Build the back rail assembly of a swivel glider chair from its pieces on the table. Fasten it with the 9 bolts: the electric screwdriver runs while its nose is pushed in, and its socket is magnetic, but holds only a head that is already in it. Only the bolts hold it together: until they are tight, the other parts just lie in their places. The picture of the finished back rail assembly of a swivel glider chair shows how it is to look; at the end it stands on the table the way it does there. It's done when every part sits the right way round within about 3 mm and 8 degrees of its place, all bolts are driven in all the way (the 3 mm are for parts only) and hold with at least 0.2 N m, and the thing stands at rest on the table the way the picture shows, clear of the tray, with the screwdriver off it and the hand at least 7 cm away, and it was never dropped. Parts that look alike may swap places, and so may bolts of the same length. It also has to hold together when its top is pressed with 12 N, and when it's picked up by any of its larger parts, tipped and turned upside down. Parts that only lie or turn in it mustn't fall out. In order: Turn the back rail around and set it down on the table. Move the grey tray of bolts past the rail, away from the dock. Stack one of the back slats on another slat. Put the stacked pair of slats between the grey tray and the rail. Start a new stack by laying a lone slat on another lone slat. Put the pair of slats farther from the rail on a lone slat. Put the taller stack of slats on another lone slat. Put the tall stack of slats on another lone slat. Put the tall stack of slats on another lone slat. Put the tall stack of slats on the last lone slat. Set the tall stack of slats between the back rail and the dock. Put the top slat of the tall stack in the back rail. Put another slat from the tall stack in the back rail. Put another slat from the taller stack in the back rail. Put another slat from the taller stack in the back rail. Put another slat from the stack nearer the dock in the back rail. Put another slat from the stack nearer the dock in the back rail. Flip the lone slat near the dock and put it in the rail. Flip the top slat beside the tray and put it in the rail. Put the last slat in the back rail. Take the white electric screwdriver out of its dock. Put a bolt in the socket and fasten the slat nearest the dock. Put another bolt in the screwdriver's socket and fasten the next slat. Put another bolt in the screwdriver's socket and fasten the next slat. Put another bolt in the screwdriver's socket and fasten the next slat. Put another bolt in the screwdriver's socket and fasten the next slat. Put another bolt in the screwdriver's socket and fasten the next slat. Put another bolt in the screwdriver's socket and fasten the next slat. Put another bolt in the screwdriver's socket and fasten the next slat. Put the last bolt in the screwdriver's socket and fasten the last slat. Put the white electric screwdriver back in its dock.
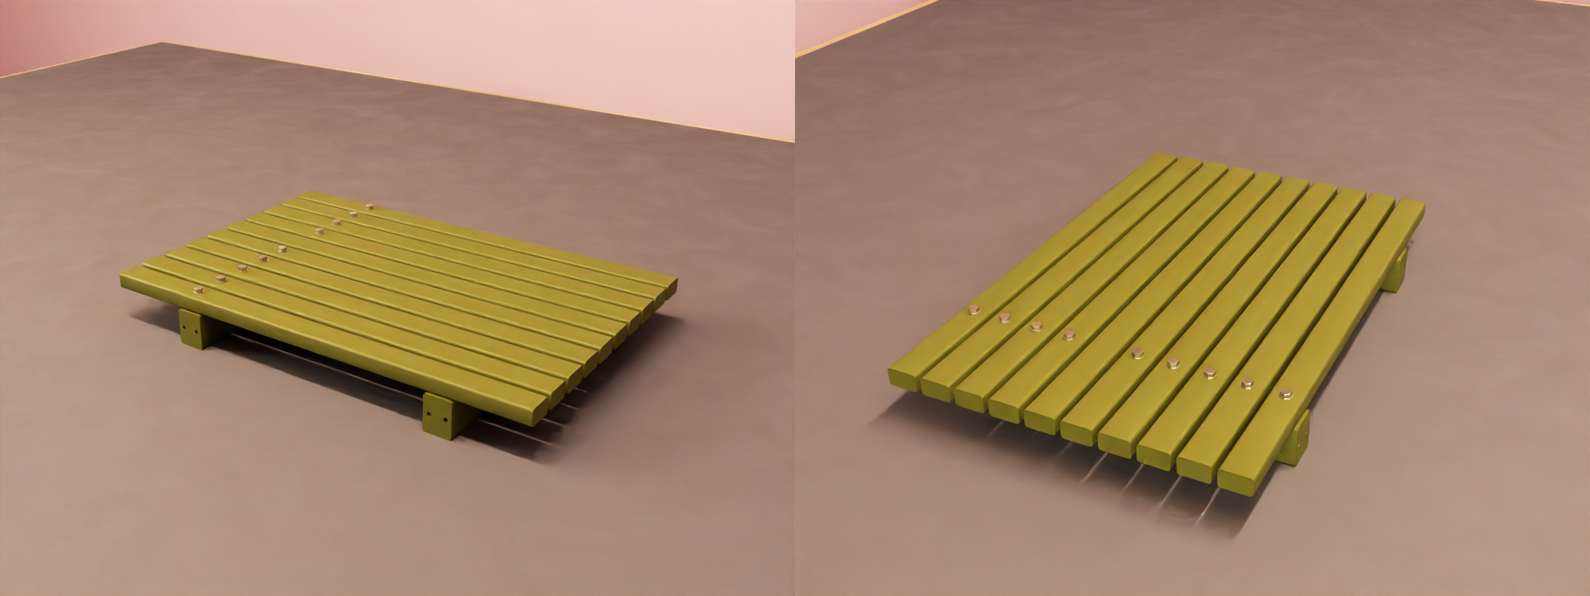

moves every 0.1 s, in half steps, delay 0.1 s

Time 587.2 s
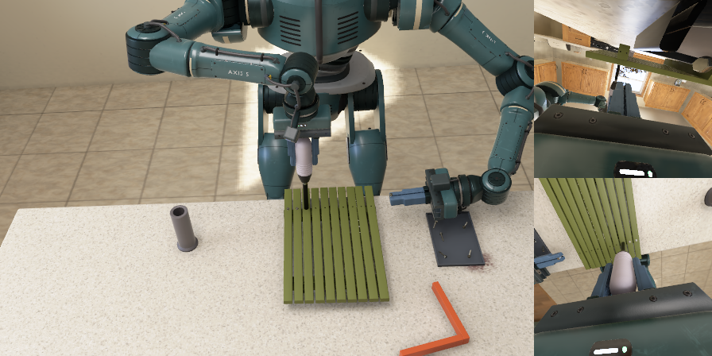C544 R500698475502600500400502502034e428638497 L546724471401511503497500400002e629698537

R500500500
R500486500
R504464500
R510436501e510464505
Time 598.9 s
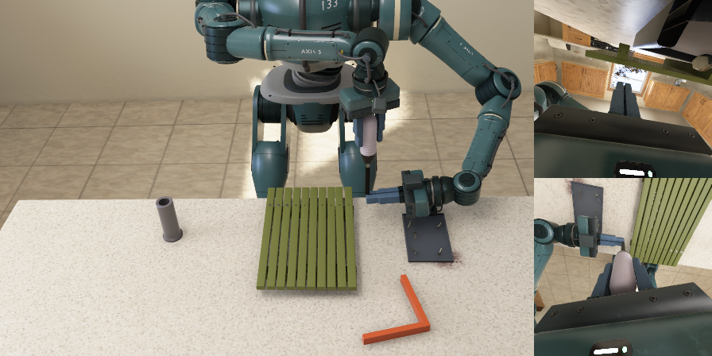C540 R536691503502600501405502470034e466640530 L536730503401511509491500400002e623703564

L500502500500500500510
hold
hold
L504498500
L520498498498502498500
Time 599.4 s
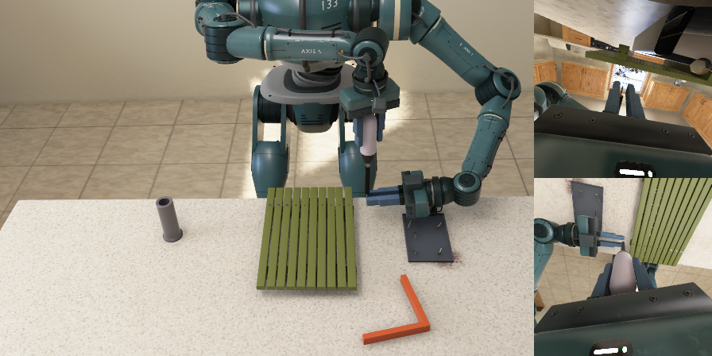C540 R536691503502600501405502470034e466640530 L536730503401511509491500400012e623703564

R500500500 L534498494494502494500
R494500500 L538498491482502486500
R484498502500502500500e484492498 L538498487470506476500
R462496501500506500500 L526498482460510467500
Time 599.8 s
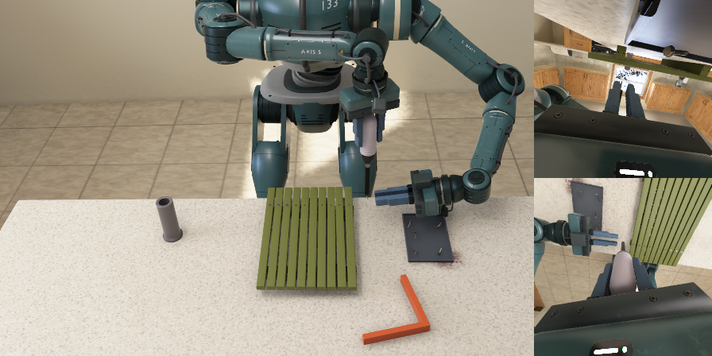C540 R536691503502600501405502470034e466640530 L542730502402517509490494401012e625700564

R442498503500512500500 L516502478455514461500
R422502507500520500500 L514504478453518459500
R412500511502526500500e412490503 L516502478457522459500
R406500511502528500500 L518500478459526459500
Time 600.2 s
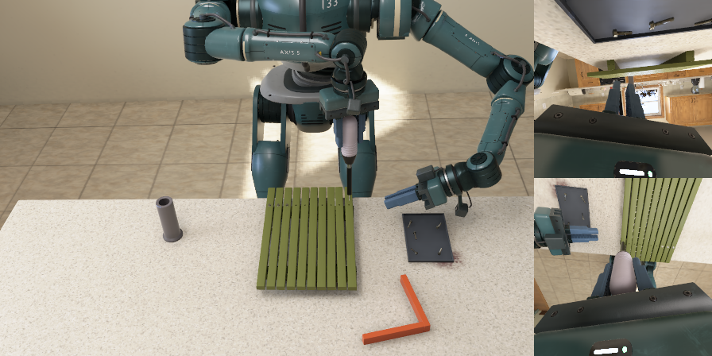C540 R526691503502600501403502477034e453639529 L546730499410542509477470407012e628693561

R404500511500528502500 L518500480461528459500
R410502511500526502500 L518500480463530459500
R422504509500522500500e428496521 L518500478465534458500
R446510505502514500500 L520500478469538458500
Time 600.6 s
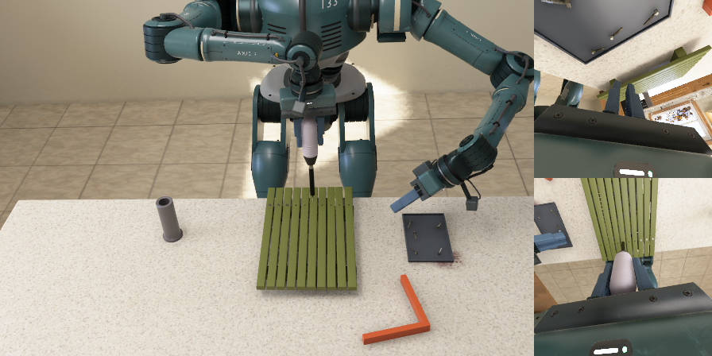C540 R503692506502600500400502500034e432638532 L550731494432573507444455431012e627688555

R472512504502508500500 L520498480473538460500
R490508502 L520498478475540458500
R498502500 L520496478479542458500
R500502498 L522496478483544456500
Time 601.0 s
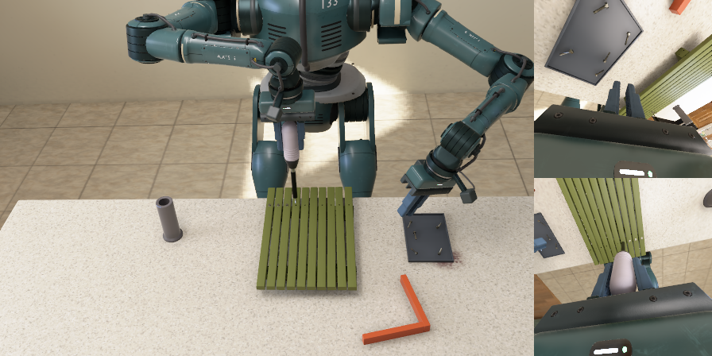C540 R495694507502600501400502508034e425638534 L555731490461592504414466462012e623684547

R502502498 L522500478487544458500
L518508482491540462500
R500498500 L514518486494530470500
L508526492498518482500e486498484
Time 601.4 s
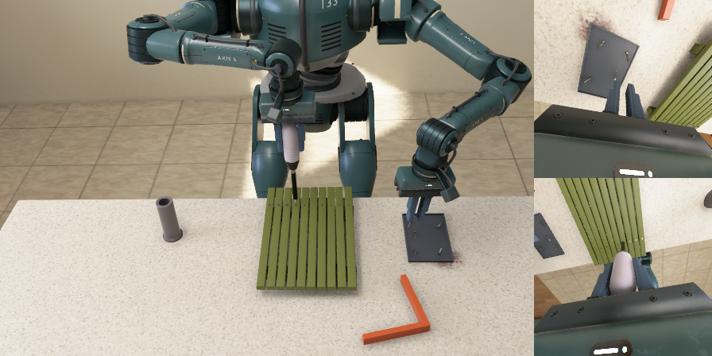C540 R495695507502600501400502508034e425639534 L559731486489599502401489492012e616682538

L504526498500508492500
L502514498
L500504500
hold
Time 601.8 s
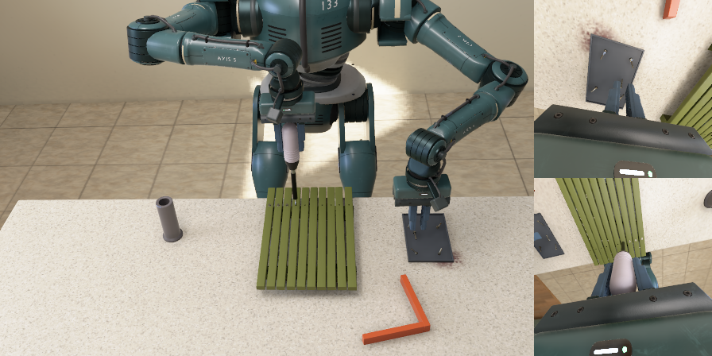C540 R495695507502600501400502508034e425639534 L561736484502600501400502504012e614682536

hold
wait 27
L500504500
R500500504 L500516504500498500500
R500504508 L500530508
